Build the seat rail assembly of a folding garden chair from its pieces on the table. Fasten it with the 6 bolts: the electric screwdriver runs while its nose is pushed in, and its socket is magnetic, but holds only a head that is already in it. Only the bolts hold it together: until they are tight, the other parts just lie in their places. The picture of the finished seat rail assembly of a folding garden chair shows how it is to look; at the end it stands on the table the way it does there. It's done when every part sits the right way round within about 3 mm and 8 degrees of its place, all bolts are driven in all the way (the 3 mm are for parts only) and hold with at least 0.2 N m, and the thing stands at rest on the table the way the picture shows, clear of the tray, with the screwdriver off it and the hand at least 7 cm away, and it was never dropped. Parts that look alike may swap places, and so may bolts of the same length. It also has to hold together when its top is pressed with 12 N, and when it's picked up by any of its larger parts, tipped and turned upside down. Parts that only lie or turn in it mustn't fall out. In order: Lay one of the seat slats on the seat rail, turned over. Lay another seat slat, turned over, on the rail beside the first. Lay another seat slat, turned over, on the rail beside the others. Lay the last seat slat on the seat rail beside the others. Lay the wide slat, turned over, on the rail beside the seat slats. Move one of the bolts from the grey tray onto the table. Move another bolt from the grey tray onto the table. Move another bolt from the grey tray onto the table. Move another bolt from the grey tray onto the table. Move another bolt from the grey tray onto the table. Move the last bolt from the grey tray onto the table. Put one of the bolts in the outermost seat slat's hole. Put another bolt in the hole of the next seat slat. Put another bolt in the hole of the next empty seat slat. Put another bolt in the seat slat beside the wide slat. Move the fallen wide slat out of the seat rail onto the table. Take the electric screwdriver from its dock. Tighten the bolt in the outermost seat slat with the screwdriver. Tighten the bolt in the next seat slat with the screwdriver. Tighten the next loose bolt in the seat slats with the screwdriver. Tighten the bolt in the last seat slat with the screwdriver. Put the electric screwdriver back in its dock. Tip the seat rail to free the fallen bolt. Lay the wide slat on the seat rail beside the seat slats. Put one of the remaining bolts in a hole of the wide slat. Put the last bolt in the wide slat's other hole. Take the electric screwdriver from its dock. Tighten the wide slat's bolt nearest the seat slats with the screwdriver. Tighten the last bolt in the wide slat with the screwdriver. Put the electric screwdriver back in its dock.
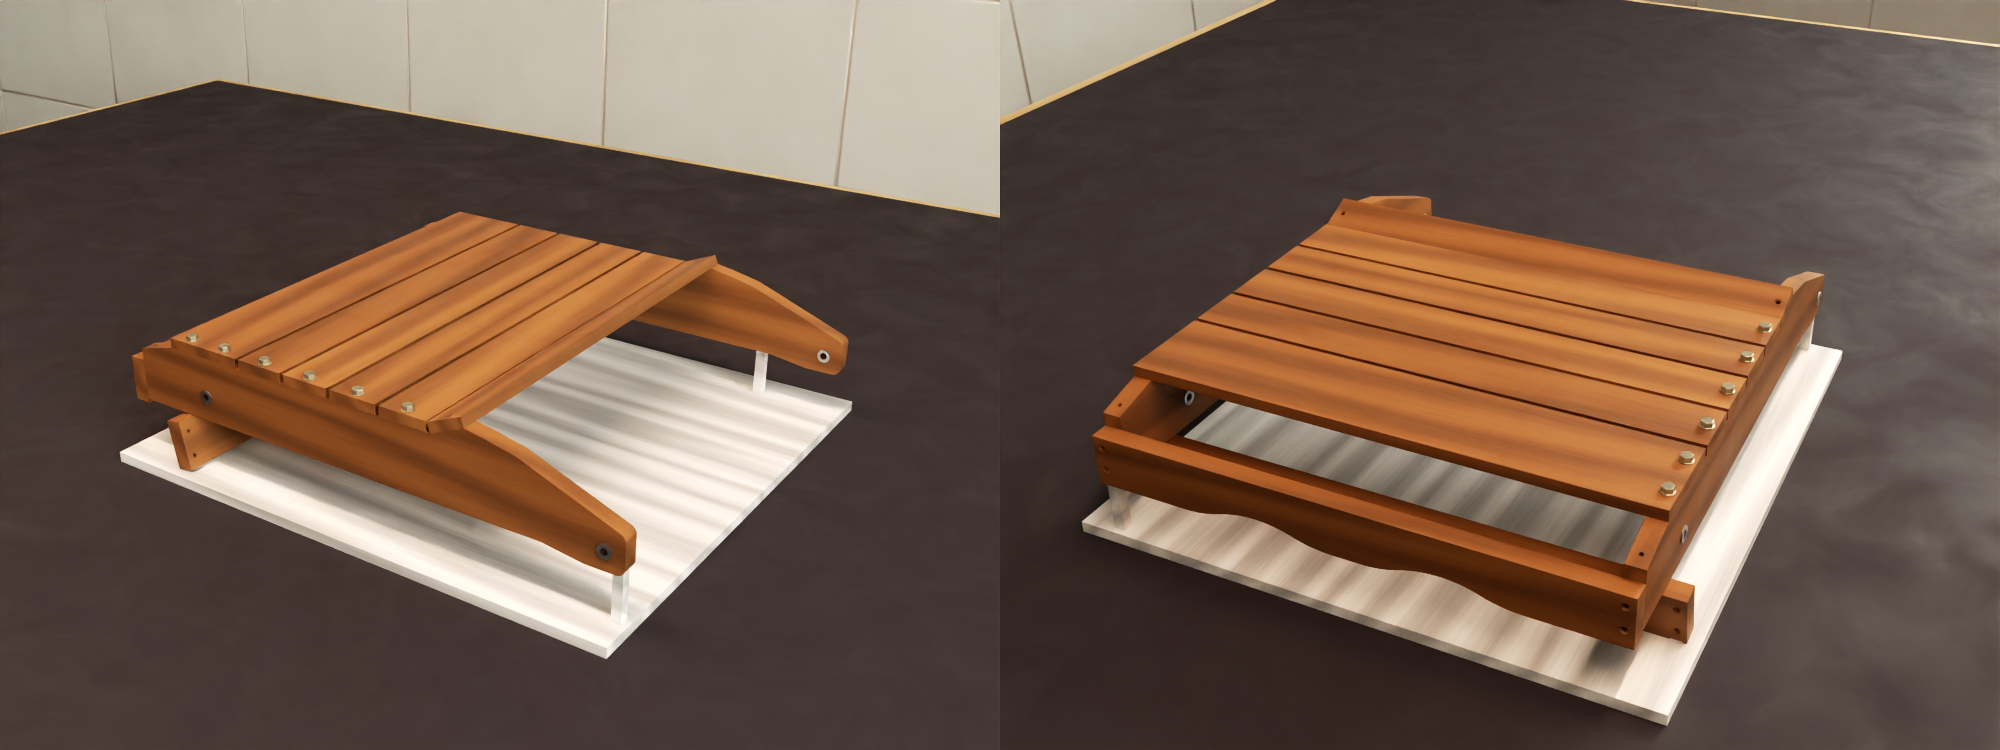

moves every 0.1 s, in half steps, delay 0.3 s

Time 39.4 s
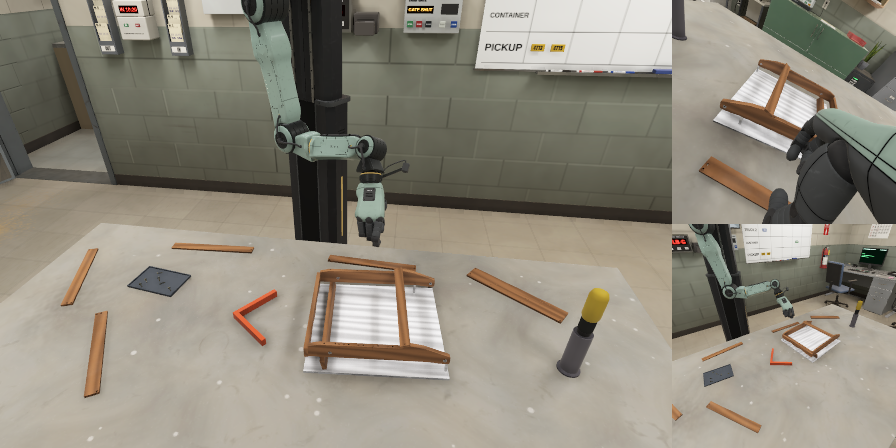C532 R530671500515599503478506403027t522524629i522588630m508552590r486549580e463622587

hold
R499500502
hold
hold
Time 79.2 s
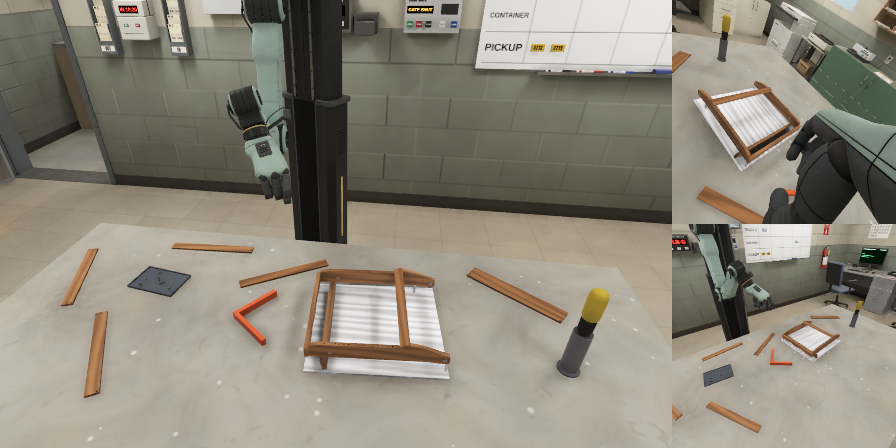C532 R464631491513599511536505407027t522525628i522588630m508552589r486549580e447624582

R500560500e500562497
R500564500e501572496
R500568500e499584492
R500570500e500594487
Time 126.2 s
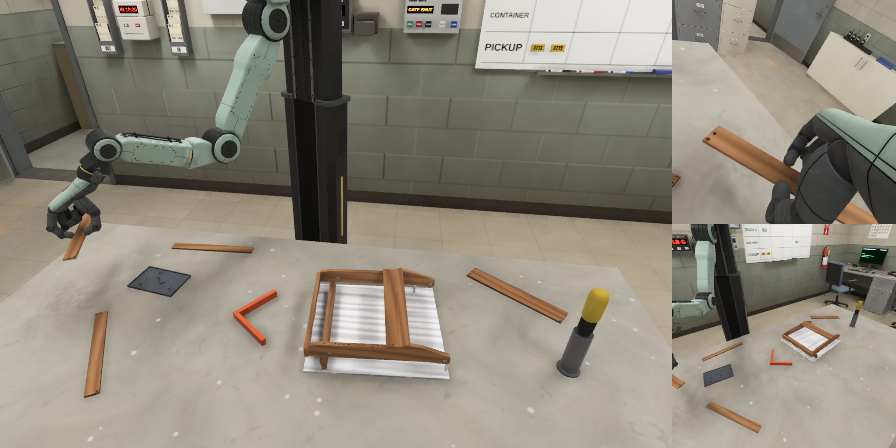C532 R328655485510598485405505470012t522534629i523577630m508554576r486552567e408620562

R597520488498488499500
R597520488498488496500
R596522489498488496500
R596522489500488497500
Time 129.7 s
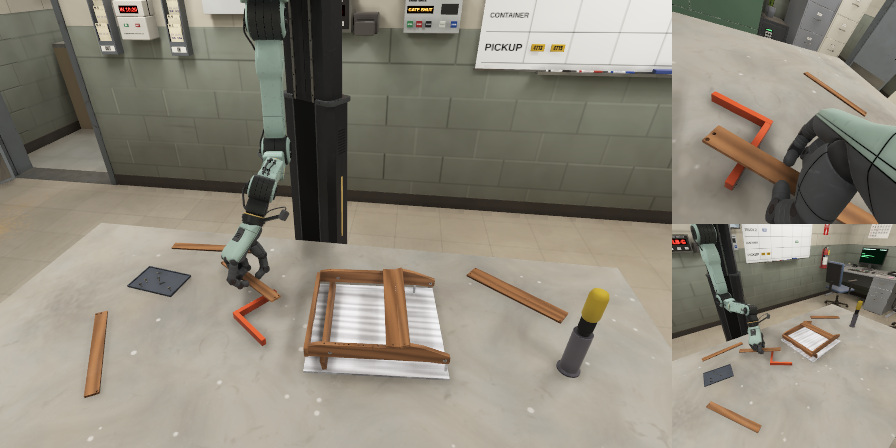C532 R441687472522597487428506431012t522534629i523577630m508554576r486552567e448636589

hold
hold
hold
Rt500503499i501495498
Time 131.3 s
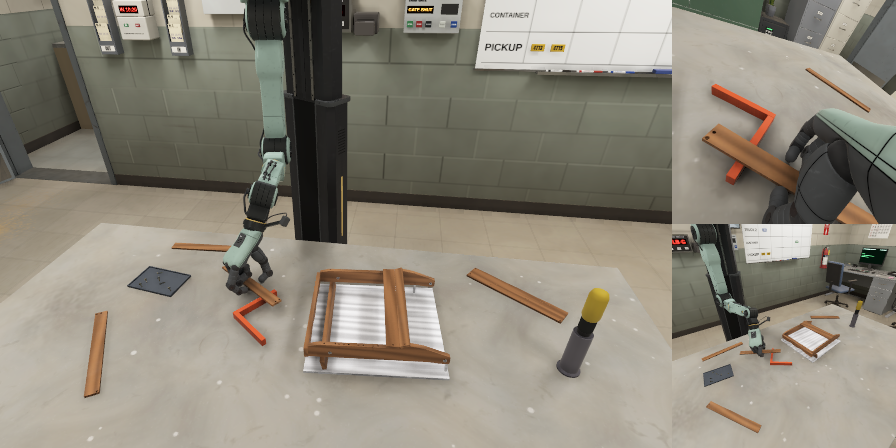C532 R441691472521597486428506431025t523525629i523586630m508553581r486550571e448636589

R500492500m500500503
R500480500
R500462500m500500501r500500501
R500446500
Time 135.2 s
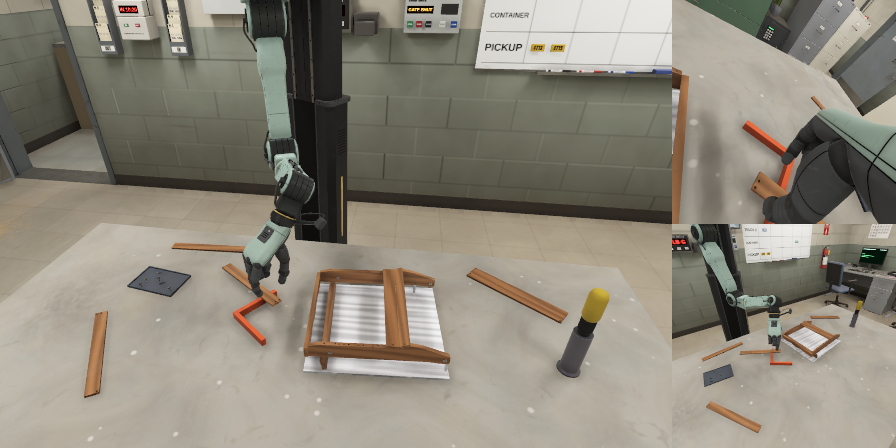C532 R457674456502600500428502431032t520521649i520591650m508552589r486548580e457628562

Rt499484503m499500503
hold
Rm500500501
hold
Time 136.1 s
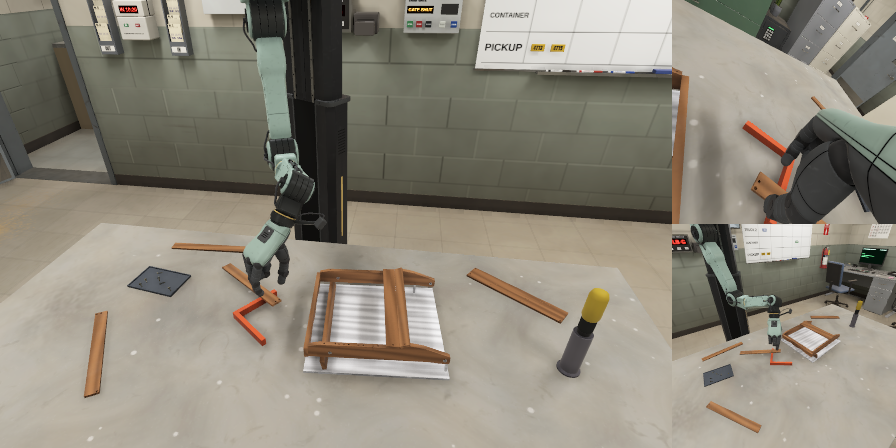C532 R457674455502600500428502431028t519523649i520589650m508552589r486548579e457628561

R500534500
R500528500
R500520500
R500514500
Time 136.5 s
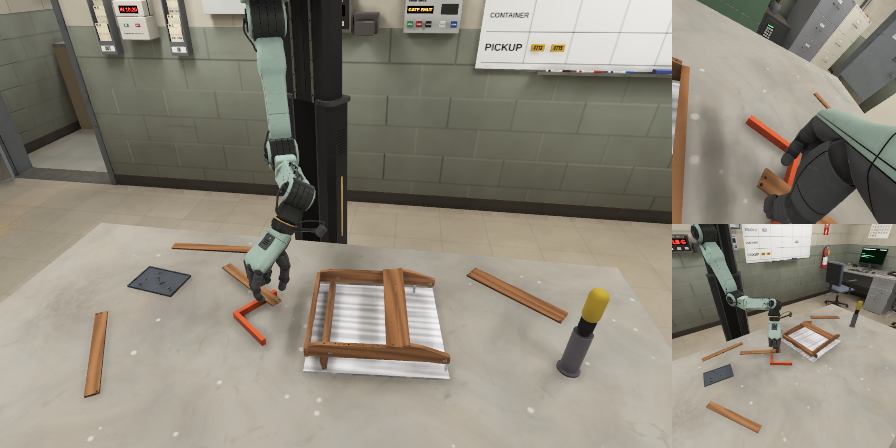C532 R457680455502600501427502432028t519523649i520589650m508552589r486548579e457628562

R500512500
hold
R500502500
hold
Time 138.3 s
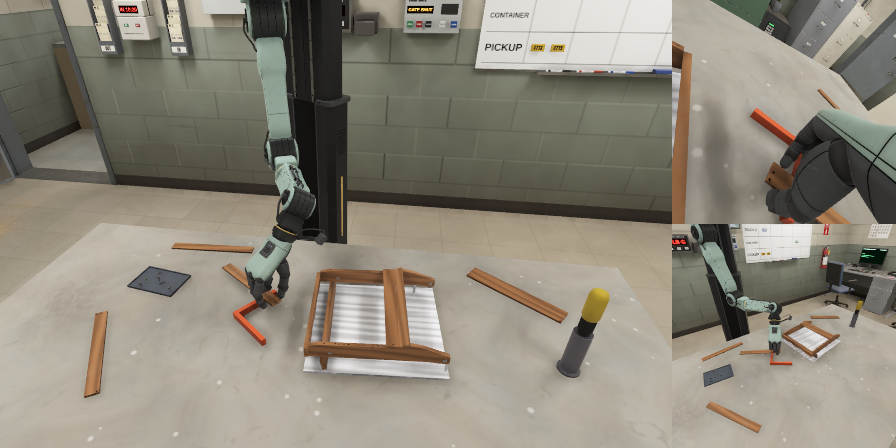C532 R457685455502600500427502431018t520531649i520583650m508552589r486548579e457628562

Rt500502499i500498499
Rt500505498i500495498m500500497r500500497
Rm500500496r500500496
Rt501506499i501495499
Rm500500496r500500497
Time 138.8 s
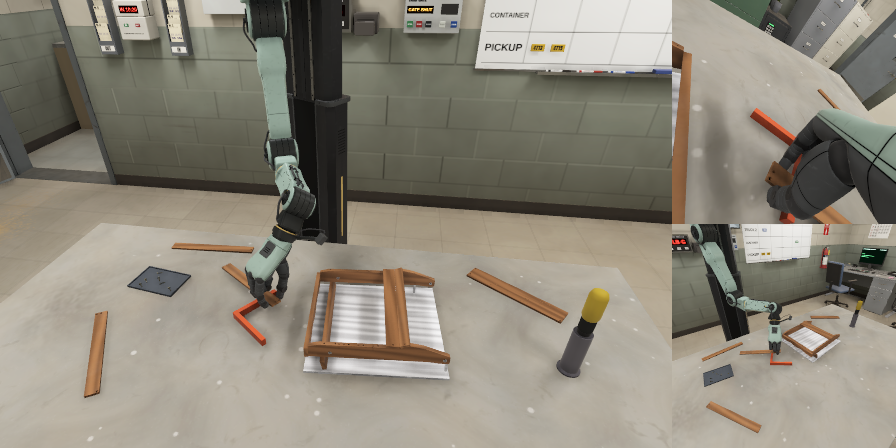C532 R457685455502600500427502431013t520534649i521579650m508552589r486548579e457628562

Rm500500496r500500497
Rt500505499m500500496r500501497
Rm500500496r500501497
hold
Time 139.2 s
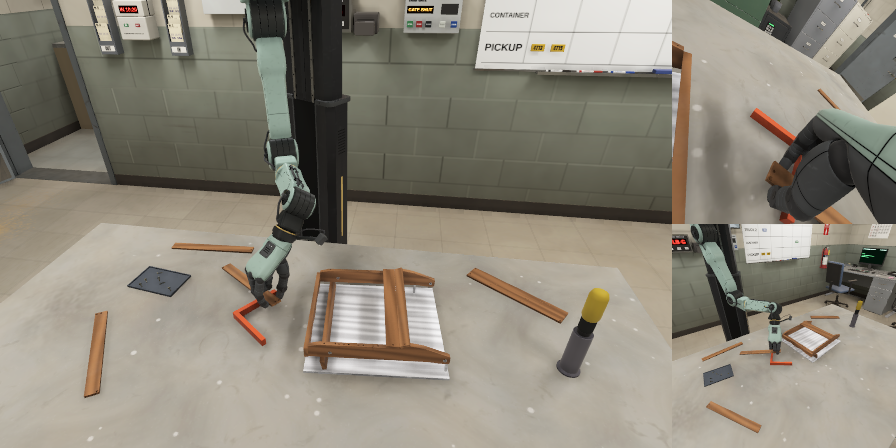C532 R457685455502600500427502431012t520535648i521579650m508552586r486548576e457628562

Rm500501498r500501498
R500488500
R500472500r500501499
R496452505
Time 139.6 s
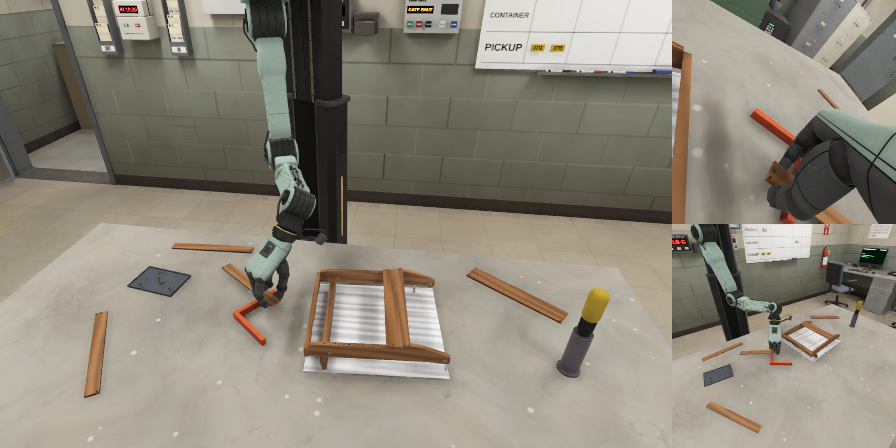C532 R457685455502600500427502432012t520535649i521579650m508553580r486549571e457628562

R491434511
R483420517
R473414527
R467412535
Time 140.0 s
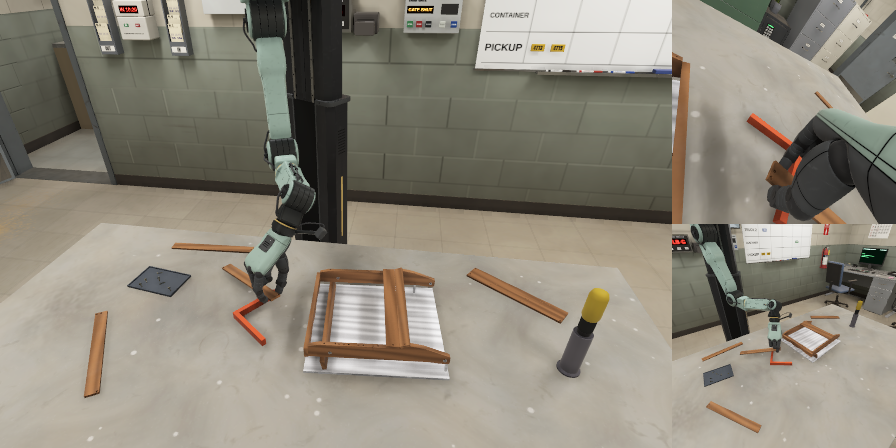C532 R457679456502600500427502432012t520535649i521579650m508554579r486550570e457628562

R466412539
R464412538
R464412538t501505499
R460412540498494496500
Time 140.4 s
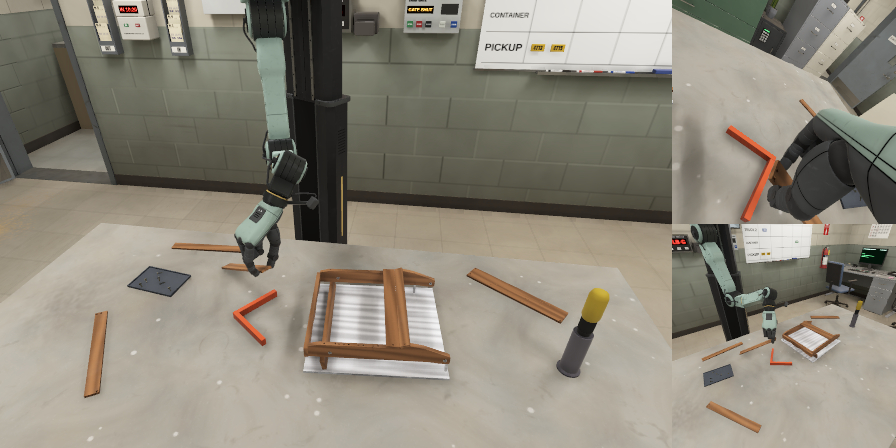C532 R451660461502600500427501431012t520535649i521579650m508554579r486551570e455630565

R455416543492486488500
R455428543487478482500
R461444543485472478500
R476458542484468475500
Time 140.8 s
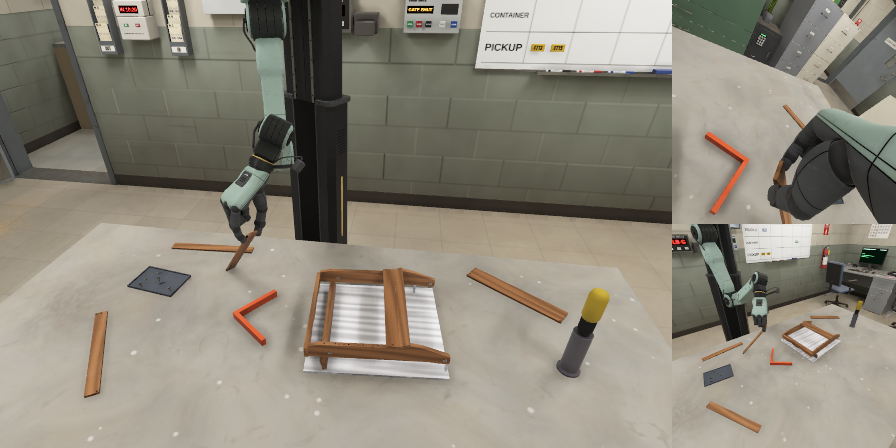C532 R445643469503600499428501431011t520536648i521578650m508554579r486551570e452630566

R501470544486464473500i500496499
R526480544488460473500
R556490545493458474500
R577498544496458476500
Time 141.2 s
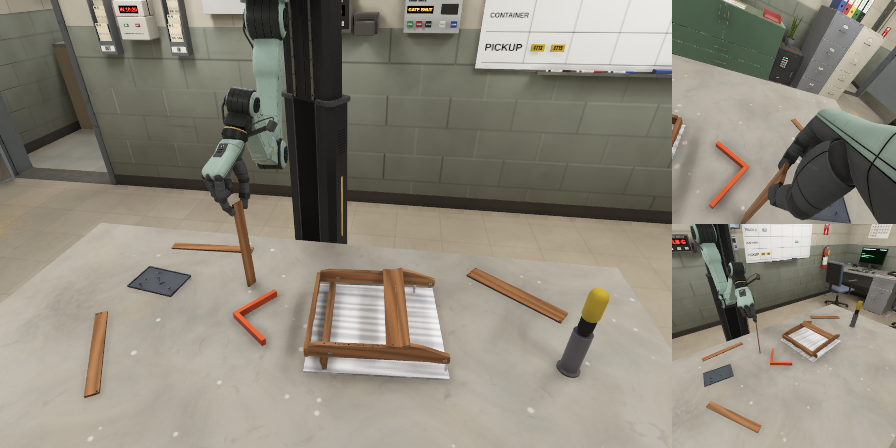C532 R437627479522597489445503416009t520537648i521577649m508554579r486551570e445633573

R587504542499458476500
R590504541500456477500
R590504541500456477500
R588504540499456476500
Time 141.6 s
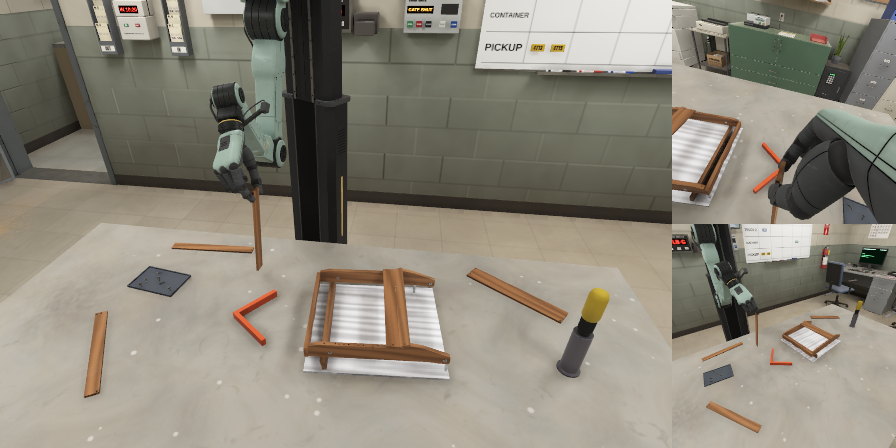C532 R446624488541591492471504404008t520538648i521577649m508554579r486551570e443635582

R588506540499458476500
R582510538500460474500
R564518528503464467500
R532528515508474461500
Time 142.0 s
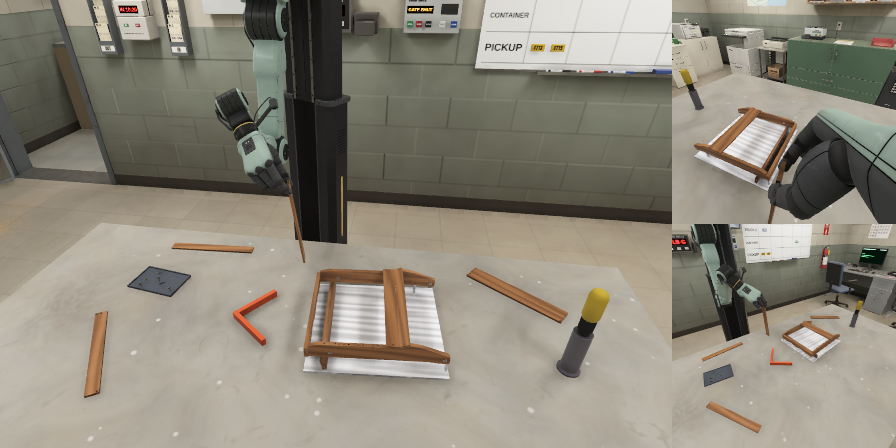C532 R469625499557582509509505400008t520538648i521577649m508554579r486551570e445635587

R484534495511488460500
R445534479512498466500
R427526473507500478500
R421520470505500491500
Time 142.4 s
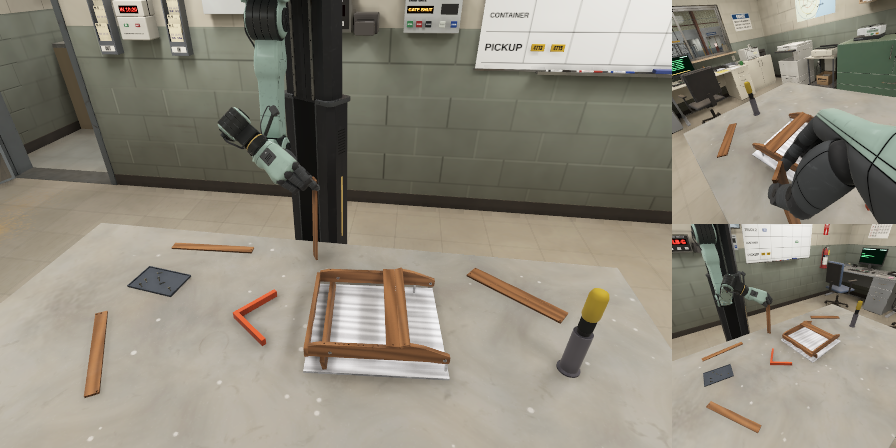C532 R483627506567570525534501406008t520538648i521577649m508554579r486551570e446636591

R421520470
R423522469
R423524469
R423528472
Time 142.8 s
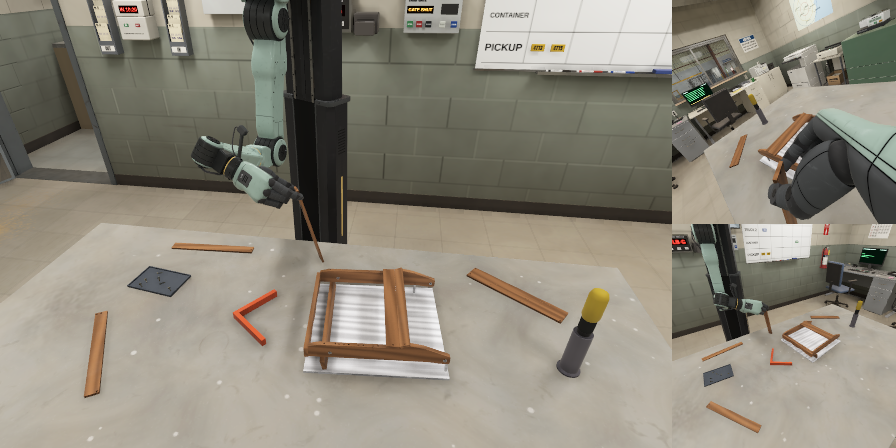C532 R469633501580551531537500407008t520538648i521577649m508554579r486551570e442635586

R427536473499500504500
R432544473497500507500
R435548476497500510500
R436552477497500513500i500497500
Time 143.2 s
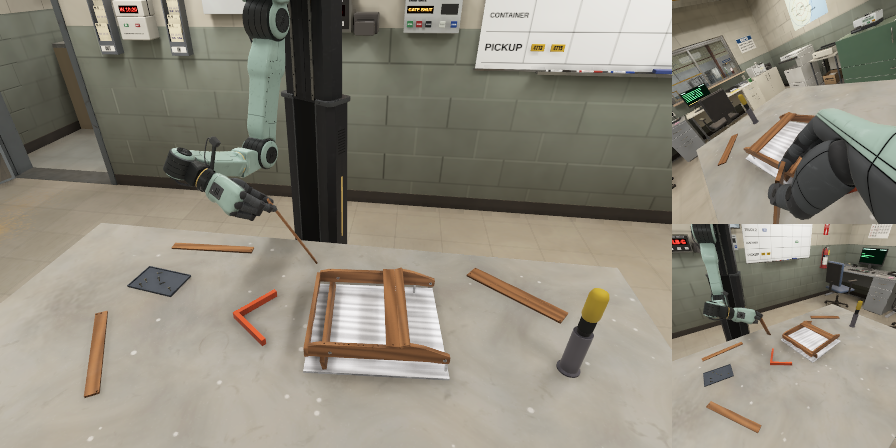C532 R451638494580551531536500407008t520538648i521577649m508554579r486551570e434633577

R441556478496500512500
R445558479494500513500
R450564483496502515500t500504499i500496499
R454568484496502515500
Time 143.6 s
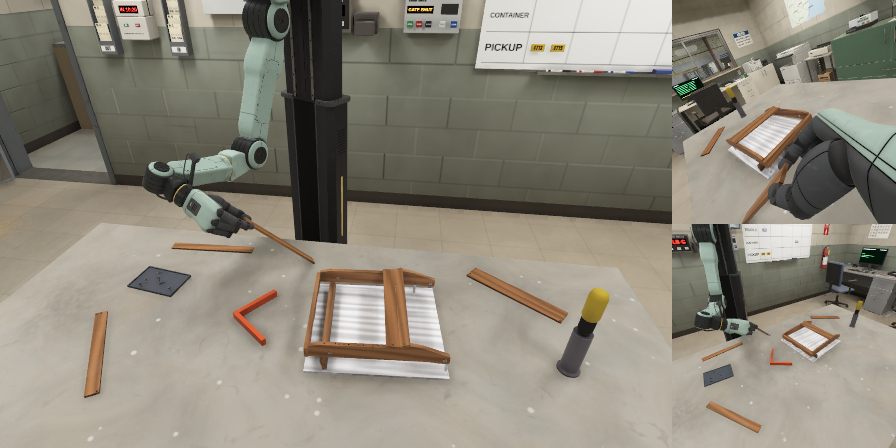C532 R436649489577556531537500407008t520538648i521577649m508554579r486551570e427629570

R460572486494500513500
R466574488496500512500
R470576489497500510500
R476576491498500509500
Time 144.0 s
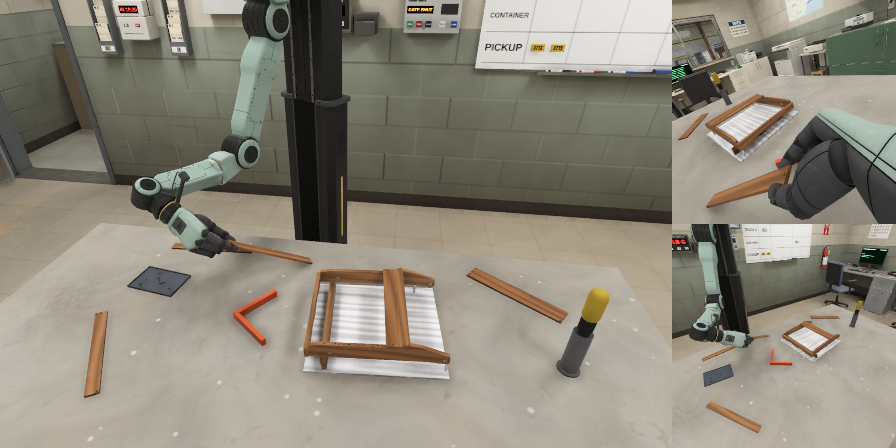C532 R424664484572563528536500407008t520538648i521576650m508554579r486551570e421626565

R487564494
R493548497498502503500
R497532498
R497520498
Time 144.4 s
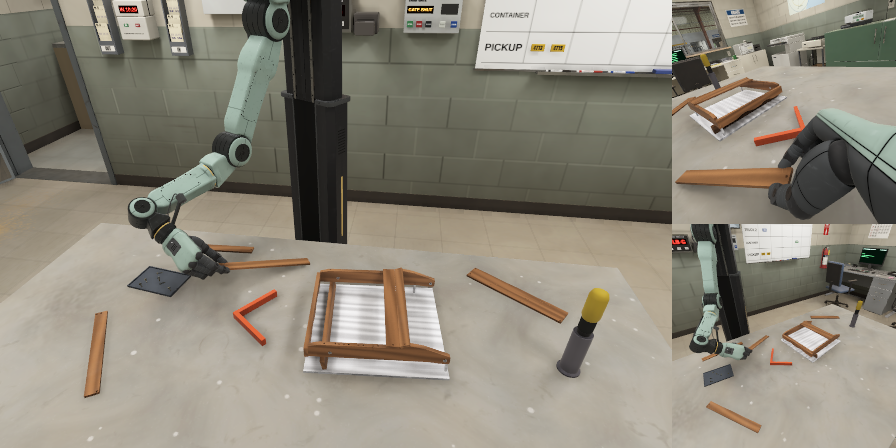C532 R418681482568568528537501407008t520538648i521576650m508554579r486551570e416622560

R498510499
hold
hold
hold
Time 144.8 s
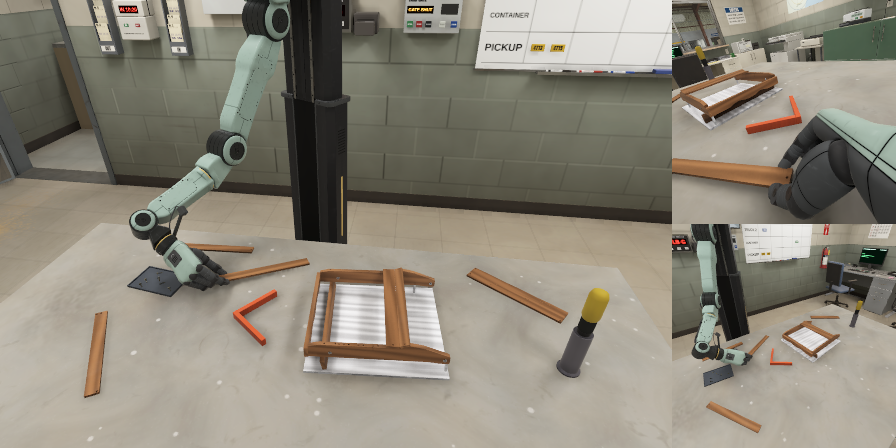C532 R417689481568569526536500407008t520538648i521576650m508554579r486551570e414620557

hold
Rt500502500i500498500
Rt500501500i500499500
Rt500499500i500501500
hold
Rt500499500i500501500
Rt500498500i500501500
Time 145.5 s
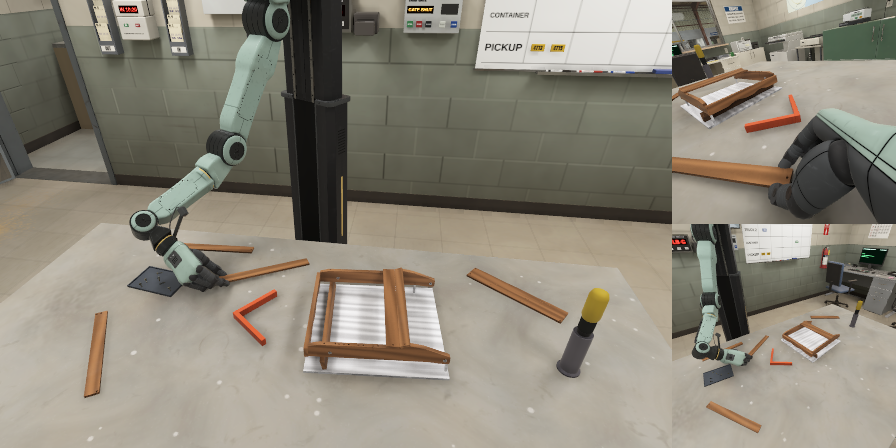C532 R417690481567569526536500407008t520538648i521577650m508554579r486551570e414620557

Rt500496500i499504500
Rt500490500i499508500m500500502r500499504
Rt500489500i499509500m500501504r500499506
Rm500499508r500499506
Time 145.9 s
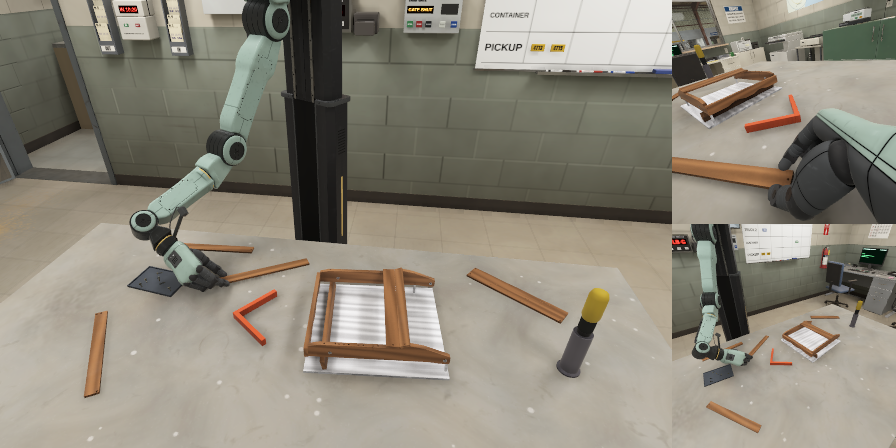C532 R417690481567569526536500407011t520536648i521578650m508554579r486551570e414620557

Rr500499505
Ri500501500m500500503r500499504
R500494500m500500503
R496480499t500499501
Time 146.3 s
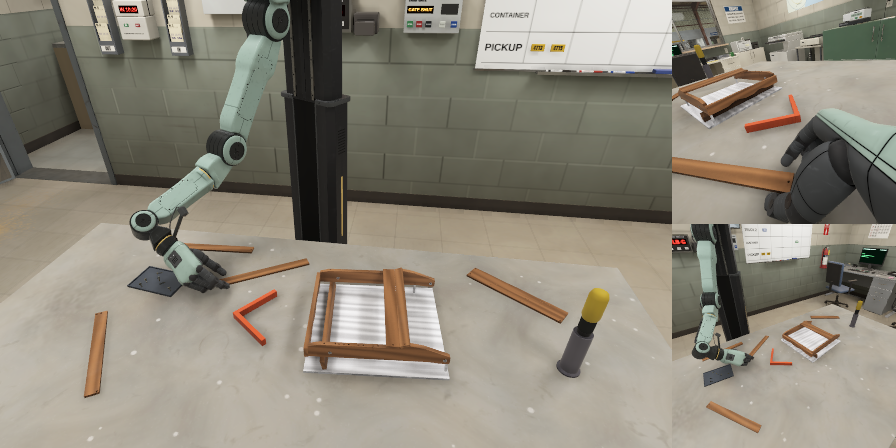C532 R417690481567569526536500407026t520526648i520587650m508554583r486549576e414620557

R495470496499500504500
R504466501497500510500
R513464506496500515500
R518464507493500518500
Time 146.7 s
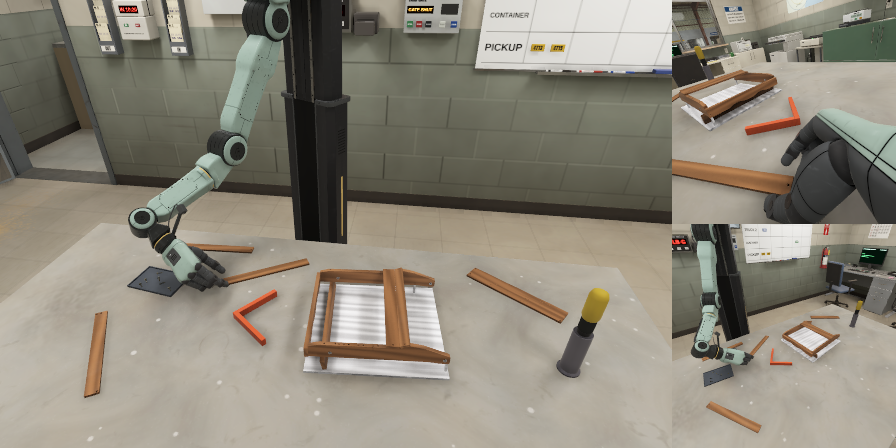C532 R416688481567569526536500407028t520524648i520589650m508552589r486548579e414621558

R522468507491498521500
R528474510491498524500
R531474512492500527500
R536472513490500528500
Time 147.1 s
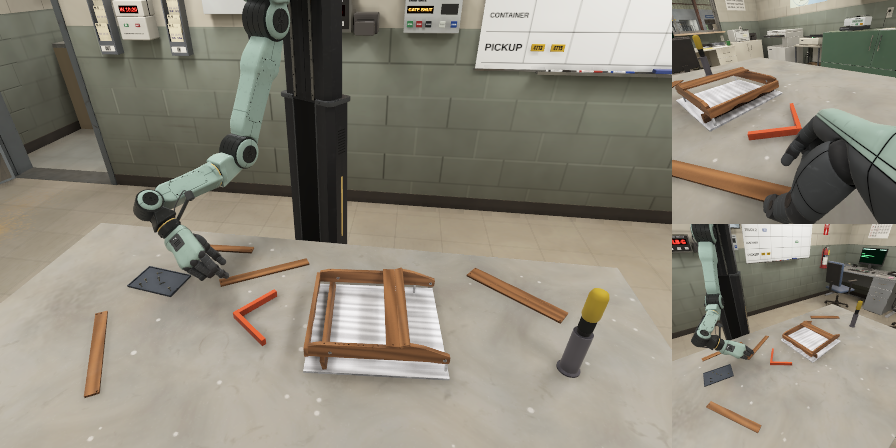C532 R418679482557579522536501407028t519524649i520589650m508552589r486548580e421626565

R531476512490500525500
R521484509492500517500
R510492503497498507500
hold
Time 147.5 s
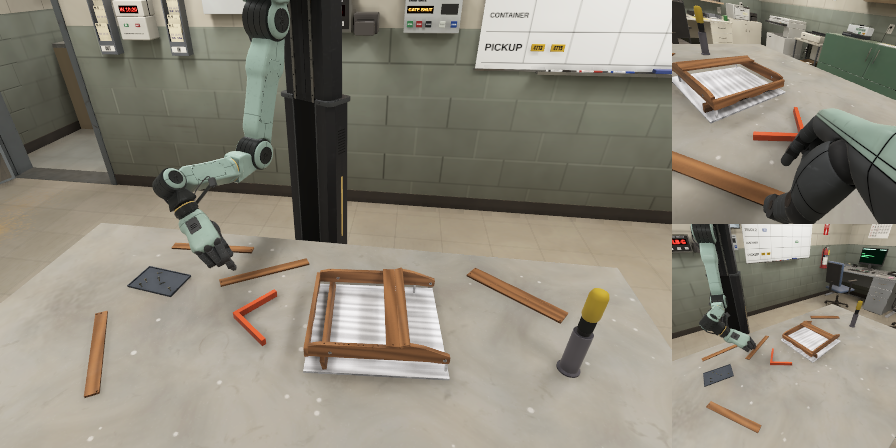C532 R424673484539591516536501407028t520524649i520589650m508552589r486548580e431632574

hold
hold
hold
hold
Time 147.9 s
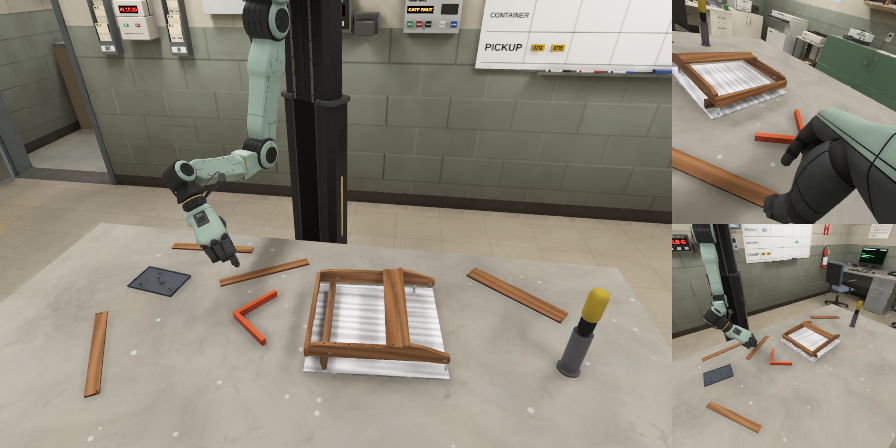C532 R426672485533593514536501407028t520524649i520589650m508552589r486548580e435633578

hold
R500500500
hold
hold
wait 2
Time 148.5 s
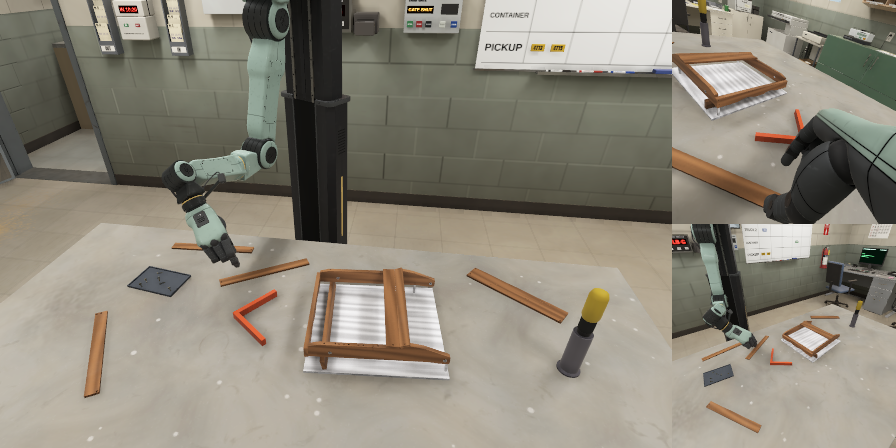C532 R426672485533593514536501407028t520524649i520589650m508552589r486548580e435633578

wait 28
Rt500497500i500504501
Rt500488502i499515502
Rt500475501i500522501
Rt500471499i500528498
Rt500477497i501521497
hold
Ri500504499
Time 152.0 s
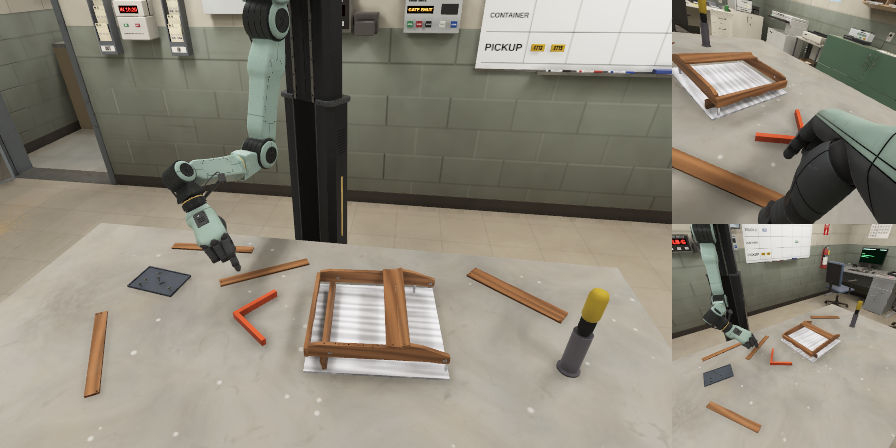C532 R426672485533593514536501407057t519505651i519608652m508553589r486548580e435633578

hold
Rt500499500
R504500501t500506501i500498501
R516502505499500504500t500510501i500496501
R533508513498500509500t500512501i500493501
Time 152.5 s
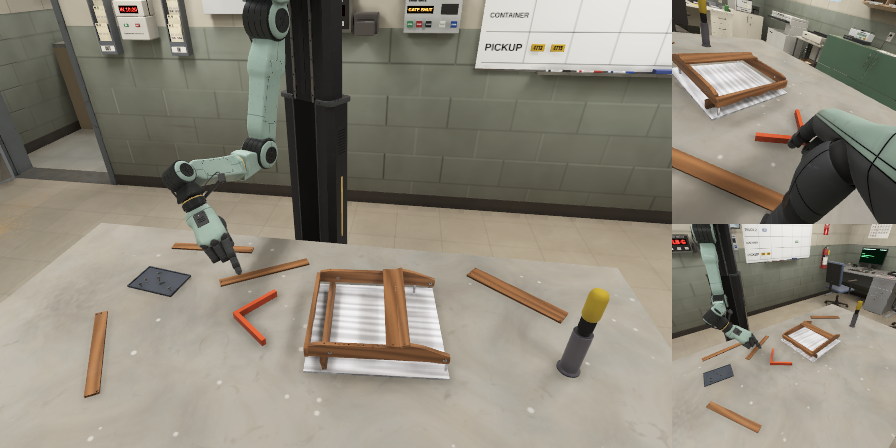C532 R426672485533593514536501407082t519488648i520625648m508553589r486548580e435633578

R560514525498500516500i500491500
R579518530497500520500t500507500i500490500
R579518530497500520500i500490500
R567514525496500517500t500502498i500490500
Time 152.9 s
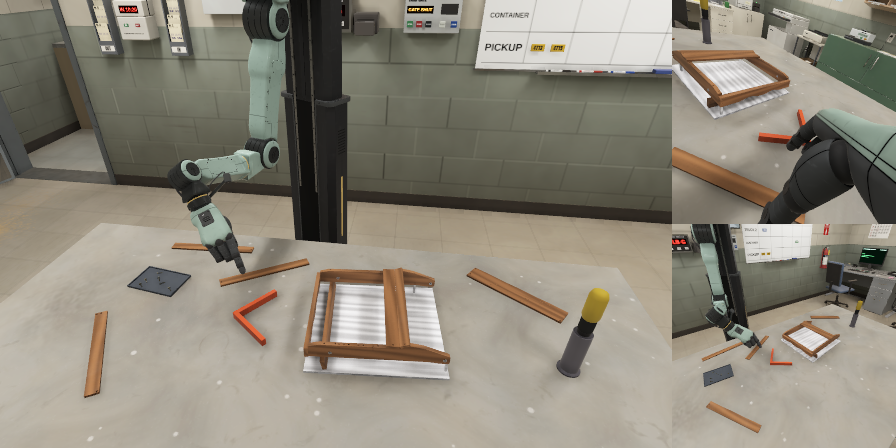C532 R428673486531594514536502407074t519494648i520620650m508553589r486548580e438634581

R545510518497500510500t500505499i500490495
R525506510499500504500t500507499i500490489
R512502504499500502500t500509496i501491485
Rt501510488i502492486
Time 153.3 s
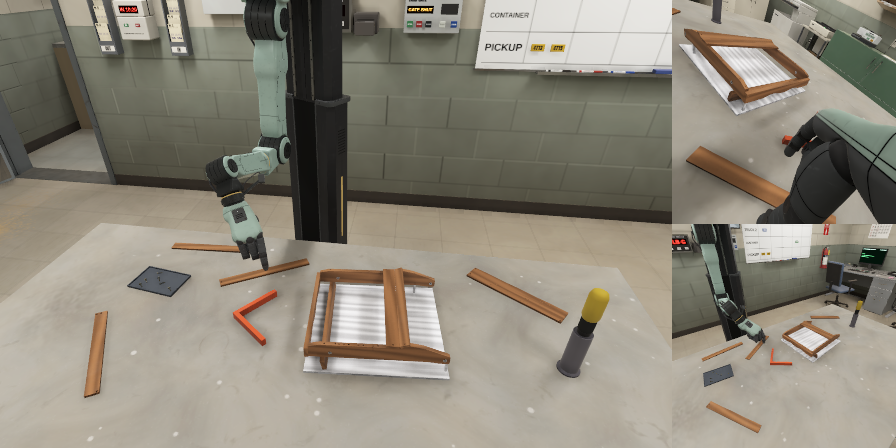C532 R445677492515598512536505407057t519503649i520605650m508553589r486548580e446636594

Rt502511482i501496492
Ri501497496
Rt501504492
Rt500502500i500498499
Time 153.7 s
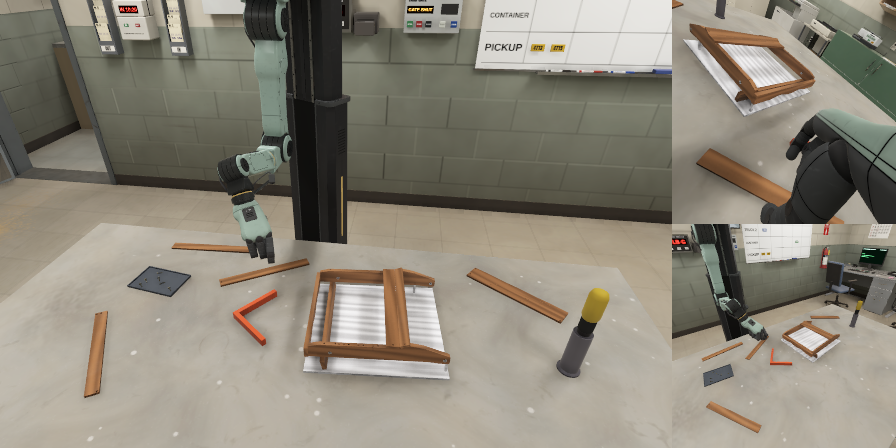C532 R449677494513599510536505407041t520513646i521592636m508553589r486548580e447636597

Rt500507500i501494498m500500498r500500498
Rt501512498i502489497m500500496r500500496
Rt501512496i502489497
Rt500496499i499506502m500500503r500500502
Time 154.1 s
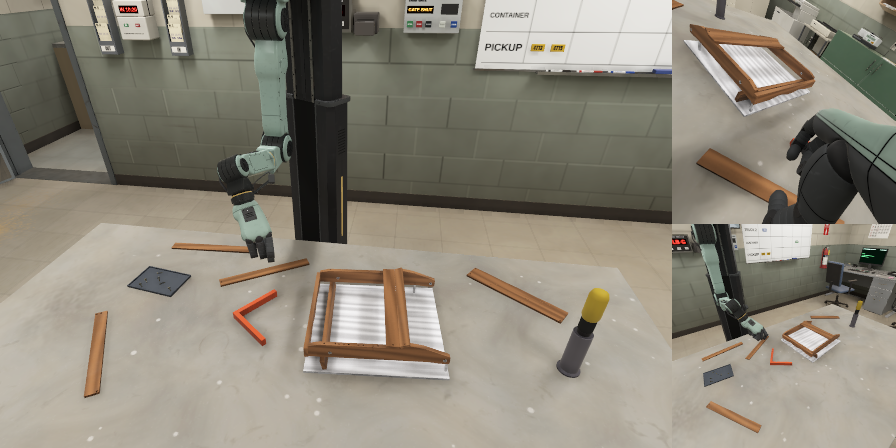C532 R449677494513599510536505407029t522523630i522588630m508553589r486548580e447636597

hold
R500508500
R503522500500498500500
R504538501
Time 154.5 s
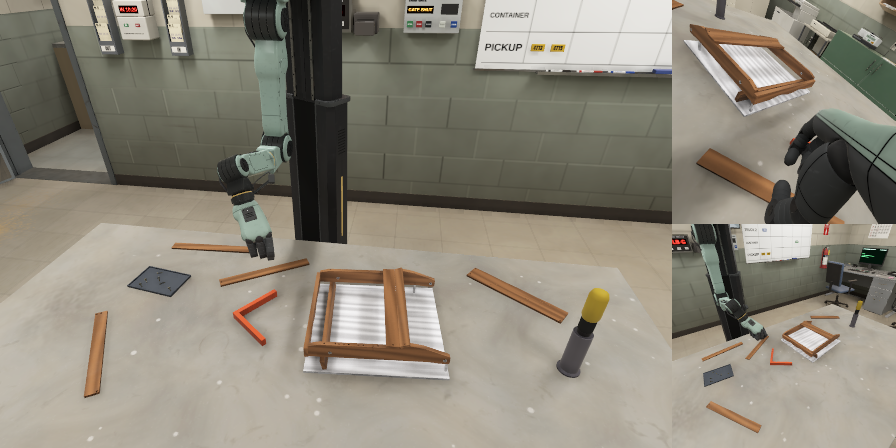C532 R449677494513599510536505407014t522533627i524579628m508552586r486548577e447636597

R505556504500498500500
R505556504
R503546502498498499500
R502532501
